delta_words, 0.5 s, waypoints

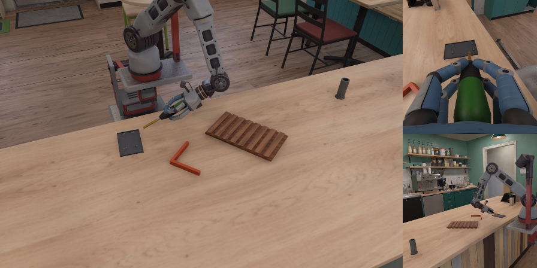R -138 826 1082, -84 52 -16, -16 5 99, 7, tips 20 -10 145, 18 13 146, -18 13 145, -18 -12 145. Base. Camera 928, 0 66 75, 100 0 0

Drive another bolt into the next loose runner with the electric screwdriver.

R left 50 down 25 away 4 tipaway 2 ccw 2 tipleft 4 close 7t497511495i501478490m501480490r501522488
